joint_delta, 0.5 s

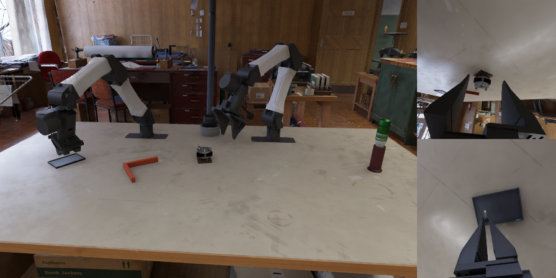R joints -21 36 78 69 109 -74, 399 -532 52, -16 -28 -95, -81 59 -4, 11. L joints 50 -20 133 35 91 0, 236 97 82, 36 -39 -85, 76 65 2, 68. Camera 1361 104 476, -94 -8 -35, -8 100 0

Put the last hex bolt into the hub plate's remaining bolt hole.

R515456539492484513497 L475500485518469453501
